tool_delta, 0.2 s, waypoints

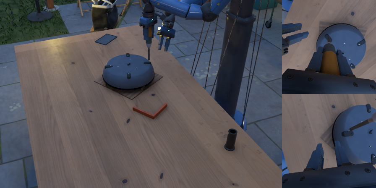R 121 933 1737, -21 82 -54, -91 -37 -20, 31. L 35 822 1667, 1 100 -1, -66 0 -75, 34. Base. Camera 1855, -1 59 81, 100 1 0

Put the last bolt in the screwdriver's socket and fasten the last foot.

R468534449520482443513 L488501499500499500488 B500500500
